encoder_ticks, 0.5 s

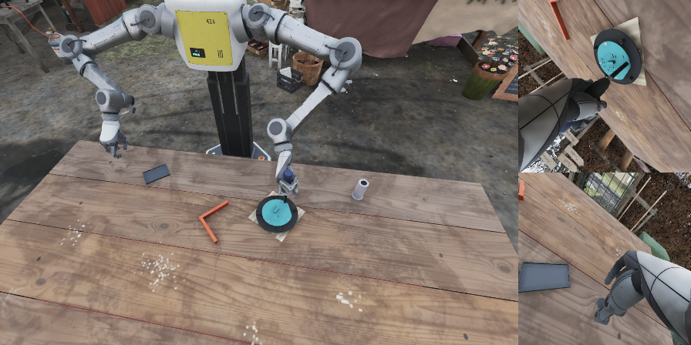R joints 25 75 -60 129 18 -58 78, 524 -332 114, 0 0 -100, 100 0 0, 18, tips 16 27 122, 17 75 123, 7 47 80, -11 43 72. L joints 57 75 -98 111 0 -61 17, 641 470 160, 47 82 -31, -65 57 51, 0, tips 25 -81 122, 25 -82 98, 5 -51 83, -12 -38 77. Torso joints 768. Base. Camera 1152 409 870, -62 -12 -78, -16 99 -2
2335,2902,1364,3511,2257,1383,2940,18,16,27,122,17,75,123,7,47,80,-11,43,72,2698,2897,927,3307,2044,1356,2236,0,25,-81,122,25,-82,98,5,-51,83,-12,-38,77,768,0,0,2048

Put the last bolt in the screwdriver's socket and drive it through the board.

2336,2901,1363,3511,2258,1383,2940,18,16,27,123,18,74,123,7,47,80,-11,43,72,2694,2894,929,3296,2044,1365,2238,0,28,-96,109,25,-77,96,5,-50,79,-12,-40,70,768,0,0,2048
